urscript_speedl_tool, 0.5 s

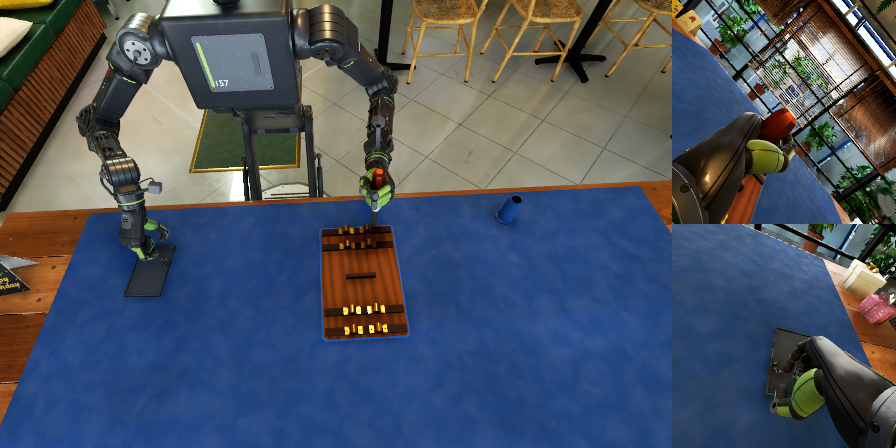R -493 791 430, 26 96 0, -29 8 -95, 10, tips 17 27 106, 18 62 108, 6 43 74, -10 40 66, -22 39 60. L 37 619 452, -70 -5 -71, -71 12 69, 0, tips 35 -64 102, 20 -37 68, 6 -36 68, -9 -32 64, -22 -30 61. Base. Camera 824, -2 85 53, 100 2 0

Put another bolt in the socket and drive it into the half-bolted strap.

speedl(in_tool([-0.014, 0.030, 0.023, -0.14, 0.00, 0.03]), a=5) # right
rq_move(255) # right
set_thumb([0.003, 0.026, -0.011]) # right
set_index([0.007, -0.031, -0.017]) # right
set_middle([0.000, 0.000, -0.006]) # right
set_ring([0.000, 0.000, -0.005]) # right
set_little([0.001, 0.000, -0.004]) # right
speedl(in_tool([0.000, 0.000, 0.000, 0.00, 0.00, 0.00]), a=5) # left
rq_move(255) # left
set_thumb([0.000, 0.000, 0.000]) # left
set_index([0.000, 0.000, 0.000]) # left
set_middle([0.000, 0.000, 0.000]) # left
set_ring([-0.001, 0.002, -0.002]) # left
set_little([0.000, 0.000, 0.000]) # left
set_base([0.000, 0.000, 0.000])
